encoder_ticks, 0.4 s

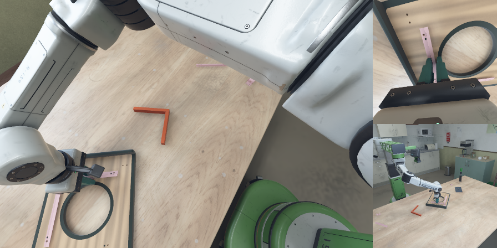R joints 14 90 -118 87 -89 61 -145, 754 230 35, 0 0 -100, -62 78 1, 13. Torso joints 393. Base. Head -57 63. Camera 476 142 533, 24 -38 -89, -84 -54 0
2203,3070,700,3041,1038,2744,394,13,393,0,0,2048,1396,2768

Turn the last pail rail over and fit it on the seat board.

2204,3071,701,3041,1040,2745,394,13,393,0,0,2048,1396,2768
